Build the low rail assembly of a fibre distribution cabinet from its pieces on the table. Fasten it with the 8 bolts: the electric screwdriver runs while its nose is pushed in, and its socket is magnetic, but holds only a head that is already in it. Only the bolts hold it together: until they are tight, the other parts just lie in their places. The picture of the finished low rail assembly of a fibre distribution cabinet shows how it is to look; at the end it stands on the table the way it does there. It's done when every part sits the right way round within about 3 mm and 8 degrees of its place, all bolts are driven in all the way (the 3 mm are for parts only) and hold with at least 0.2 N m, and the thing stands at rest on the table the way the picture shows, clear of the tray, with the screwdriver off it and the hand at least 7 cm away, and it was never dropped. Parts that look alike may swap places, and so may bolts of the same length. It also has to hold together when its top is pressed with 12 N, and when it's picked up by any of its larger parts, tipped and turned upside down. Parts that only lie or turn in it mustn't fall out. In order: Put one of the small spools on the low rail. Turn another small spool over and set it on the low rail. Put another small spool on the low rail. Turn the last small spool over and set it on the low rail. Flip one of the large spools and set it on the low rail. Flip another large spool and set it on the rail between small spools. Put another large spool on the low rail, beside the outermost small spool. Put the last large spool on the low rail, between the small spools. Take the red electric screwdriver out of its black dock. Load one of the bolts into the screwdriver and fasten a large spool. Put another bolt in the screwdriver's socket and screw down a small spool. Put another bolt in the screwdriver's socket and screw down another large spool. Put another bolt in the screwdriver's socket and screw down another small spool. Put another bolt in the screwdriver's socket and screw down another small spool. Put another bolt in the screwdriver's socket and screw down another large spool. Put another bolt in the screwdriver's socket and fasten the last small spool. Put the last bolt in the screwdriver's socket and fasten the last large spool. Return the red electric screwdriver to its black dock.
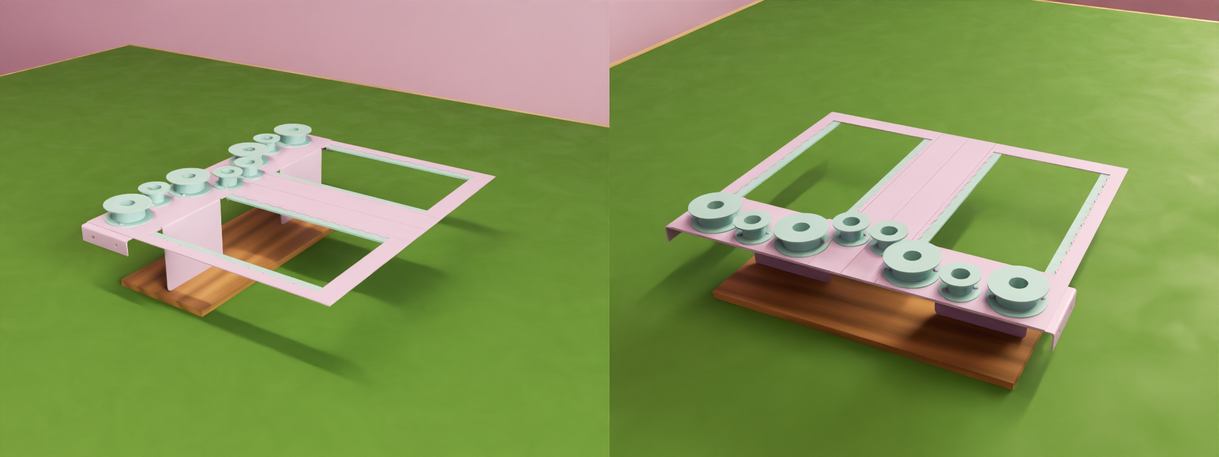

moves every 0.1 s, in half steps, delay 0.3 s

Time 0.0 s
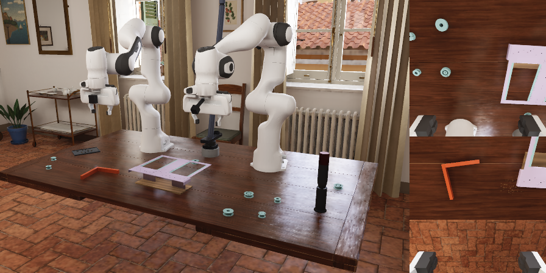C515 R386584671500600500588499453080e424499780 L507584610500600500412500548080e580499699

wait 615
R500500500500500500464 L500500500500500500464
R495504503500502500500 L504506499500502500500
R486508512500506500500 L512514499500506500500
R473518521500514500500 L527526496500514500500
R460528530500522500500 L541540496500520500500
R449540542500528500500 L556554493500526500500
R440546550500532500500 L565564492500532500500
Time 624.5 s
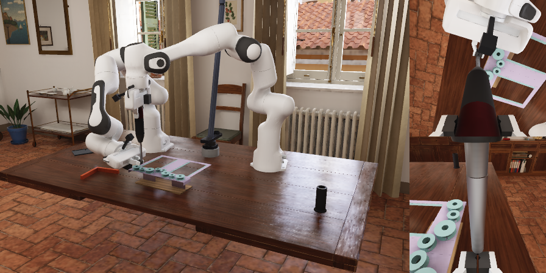C515 R436630631586523454453500412002e392529732 L436579631499600500512500599037e546513676

L500498500500470500500
L500498500500486500500
hold
hold
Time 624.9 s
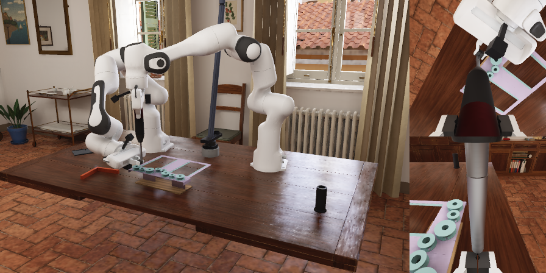C515 R436630631586523454453500412001e392529732 L436579631499600500484500599037e546513677

hold
hold
hold
hold
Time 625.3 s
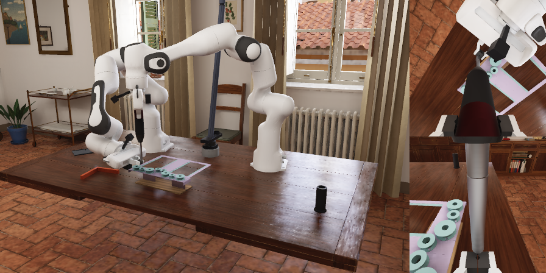C515 R436630631586523454453500412001e392529732 L436579631499600500484500599037e546513677

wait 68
R500500500500500500514
R500500500500500500509
hold
hold
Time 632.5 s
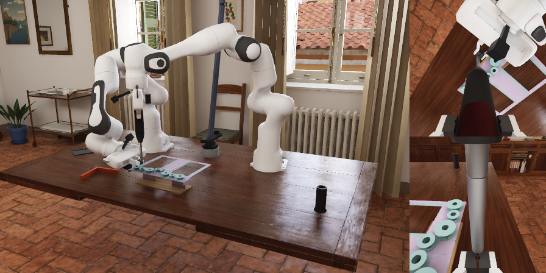C515 R436630631586523454453500412002e392529732 L436579631499600500484500599037e546513677

hold
R497500502 L500494500
R492498503 L500492500
R486496507 L498490501
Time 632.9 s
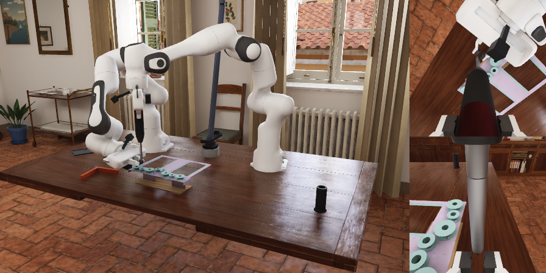C515 R436630631586523454453500412011e392529732 L436579631499600500484500599037e546513677

R480498513 L501488502500498500500
R470502523498500504500 L510490500500496500500
R461506536492498510500 L522494497500490500500
R451510553489494519500 L541504496500480500500
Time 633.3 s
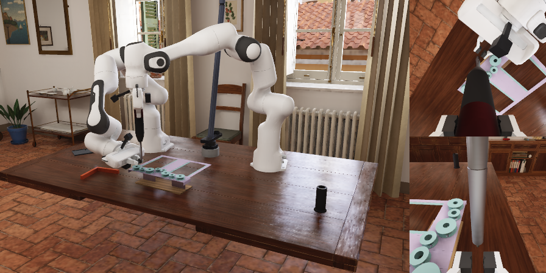C515 R433630632586523454453500412011e392528733 L436578631499600500483500599037e546513677

R447514568486492526500 L558514500500474500500
R438514580482490531500 L575524500500468500500
R435514590480486535500 L584530499499468498500
R436514591480484538500 L584530496499474498500
